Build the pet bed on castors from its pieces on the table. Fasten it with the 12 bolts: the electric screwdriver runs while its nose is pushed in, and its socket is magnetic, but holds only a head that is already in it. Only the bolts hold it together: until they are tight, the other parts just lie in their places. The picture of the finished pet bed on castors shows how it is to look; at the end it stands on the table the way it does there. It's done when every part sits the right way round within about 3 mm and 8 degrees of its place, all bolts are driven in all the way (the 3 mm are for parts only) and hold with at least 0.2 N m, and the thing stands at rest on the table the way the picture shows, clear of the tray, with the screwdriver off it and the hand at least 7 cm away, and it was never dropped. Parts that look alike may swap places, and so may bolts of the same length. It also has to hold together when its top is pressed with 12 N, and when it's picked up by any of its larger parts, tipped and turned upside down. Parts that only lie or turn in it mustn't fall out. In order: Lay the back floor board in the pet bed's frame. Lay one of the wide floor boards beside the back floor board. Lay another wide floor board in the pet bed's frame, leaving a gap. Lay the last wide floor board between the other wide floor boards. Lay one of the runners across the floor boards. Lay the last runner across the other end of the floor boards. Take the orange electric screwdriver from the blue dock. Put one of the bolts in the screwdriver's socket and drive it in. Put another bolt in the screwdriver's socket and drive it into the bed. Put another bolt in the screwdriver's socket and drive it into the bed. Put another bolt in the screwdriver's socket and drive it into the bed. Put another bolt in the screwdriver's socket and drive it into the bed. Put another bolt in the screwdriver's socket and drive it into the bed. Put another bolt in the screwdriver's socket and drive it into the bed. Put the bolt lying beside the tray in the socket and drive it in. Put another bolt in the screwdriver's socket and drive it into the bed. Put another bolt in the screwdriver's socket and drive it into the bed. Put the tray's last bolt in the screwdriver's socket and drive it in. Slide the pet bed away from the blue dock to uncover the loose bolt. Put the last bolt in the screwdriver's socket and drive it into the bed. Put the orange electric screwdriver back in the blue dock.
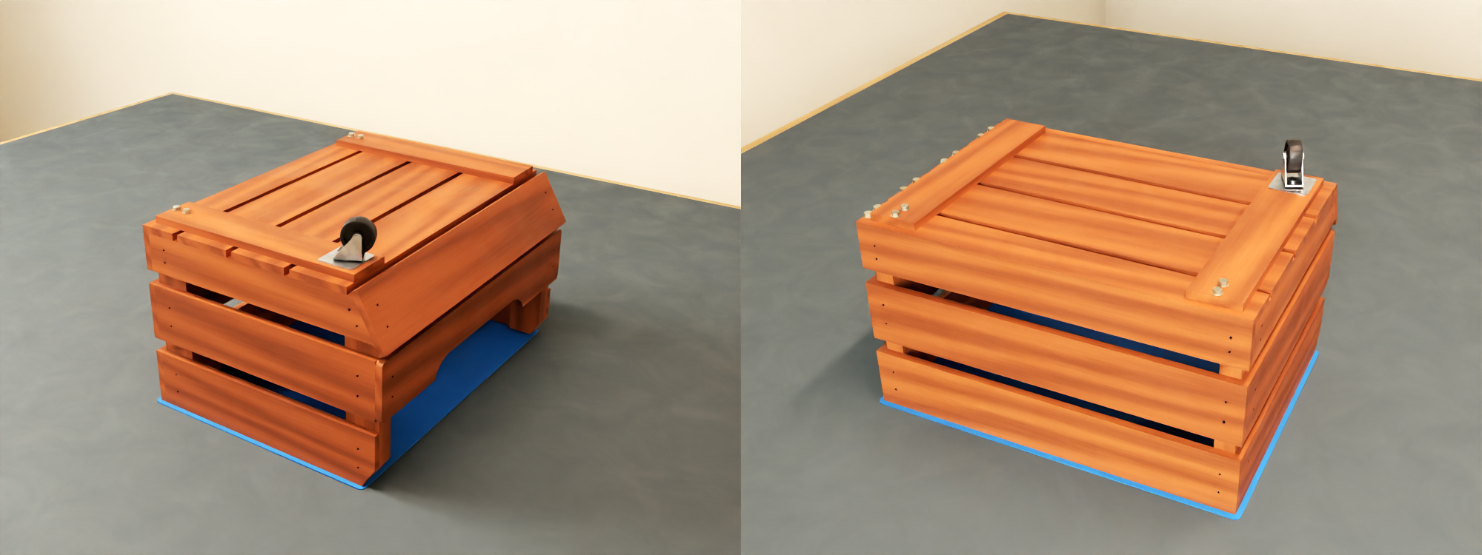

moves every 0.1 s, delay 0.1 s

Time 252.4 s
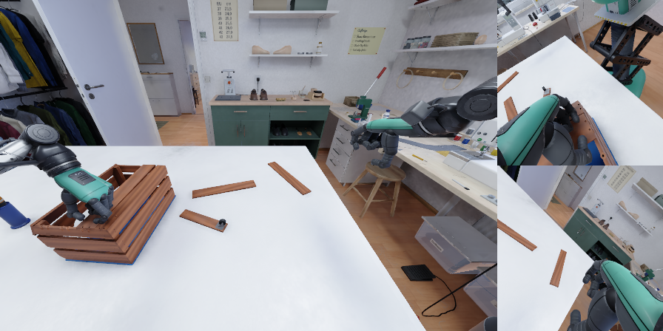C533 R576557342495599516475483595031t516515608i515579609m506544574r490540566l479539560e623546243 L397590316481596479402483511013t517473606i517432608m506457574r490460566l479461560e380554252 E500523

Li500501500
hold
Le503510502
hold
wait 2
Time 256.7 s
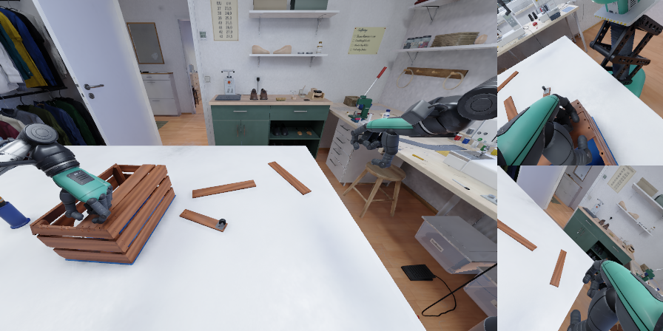C533 R576557342495599516475483595031t516515608i515579609m506544574r490540566l479539560e623546243 L397590316481596479402483511013t517473606i517432608m506457574r490460566l479461560e381558252 E500523

hold
hold
hold
hold
hold
hold
hold
hold
hold
hold
hold
Li499500500
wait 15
L499499500
L499498500
L499494500e498492499
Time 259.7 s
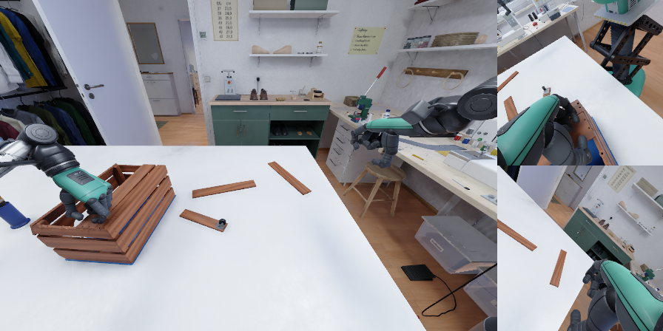C533 R576557342495599516475483595031t516515608i515579609m506544574r490540566l479539560e623546243 L397590316481596479402483511013t517473606i517433608m506457574r490460566l479461560e381559252 E500523

L500488500i500500499
L500483503e499488504
L501483508e502487509
L501483514e505484514
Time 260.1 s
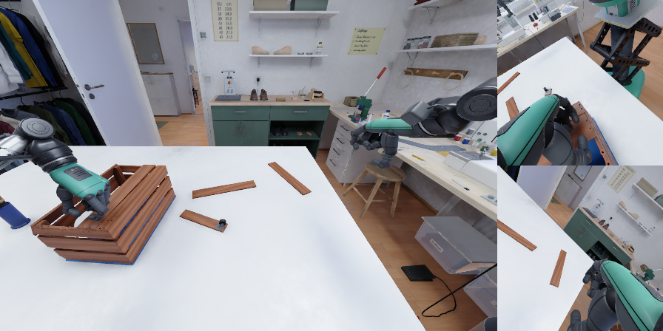C533 R576557342495599516475483595031t516515608i515579609m506544574r490540566l479539560e623546243 L397585317481596479402483511013t517473606i517433607m506457574r490460566l479461560e381554254 E500523

L502483518e508481518
L502485518e509481518
L501487516e508484515
L500491511
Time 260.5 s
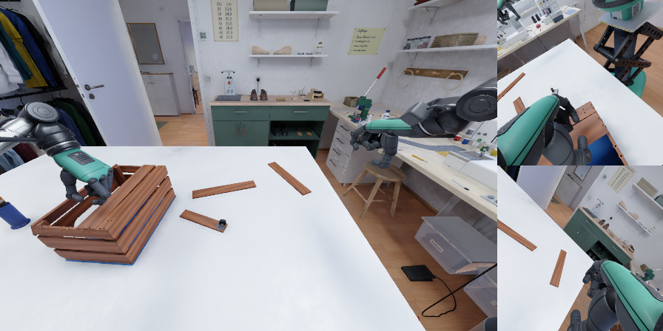C533 R576558342495599516475483595031t516515608i515579609m506544574r490540566l479539560e623546243 L397579324481596479402483511013t517473606i517433607m506457574r490460566l479461560e385547262 E500523

hold
hold
hold
hold
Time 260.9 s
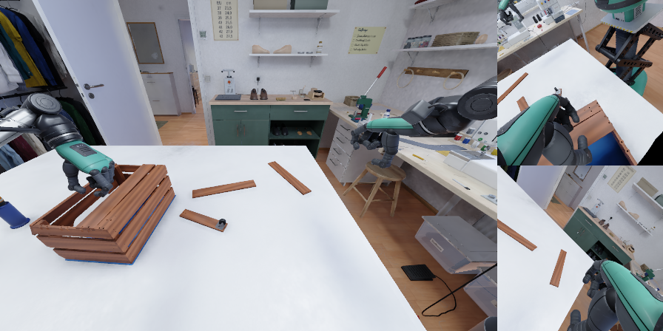C533 R576557342495599516475483595031t516515608i515579609m506544574r490540566l479539560e623546243 L397577326481596479402483511013t517473606i517433607m506457574r490460566l479461560e386546262 E500523

hold
hold
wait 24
L501501499
L503503497502499499500
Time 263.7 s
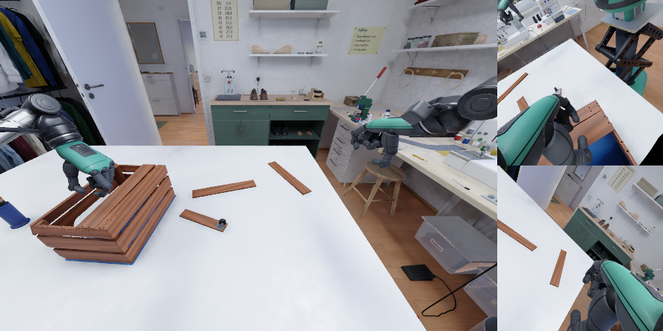C533 R576557342495599516475483595031t516515608i515579609m506544574r490540566l479539560e623546243 L397577326481596479402483511013t517473606i517433607m506457574r490460566l479461560e385546262 E500523

L504506491
L504508482
L504509478
L503506479499500500500
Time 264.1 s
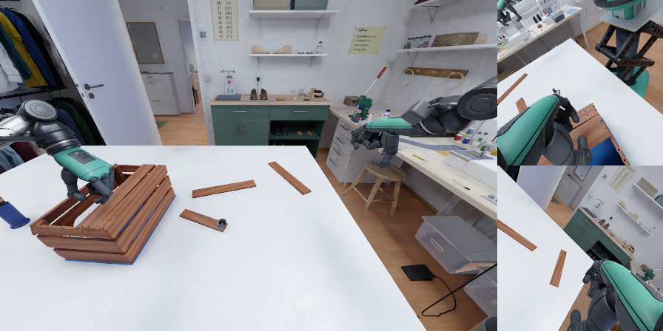C533 R576557342495599516475483595031t516515608i515579609m506544574r490540566l479539560e623546243 L399580320482596481402483510013t517473606i517433607m506457574r490460566l479461560e381547255 E500523

L502503485498501500500
hold
L500500498
hold
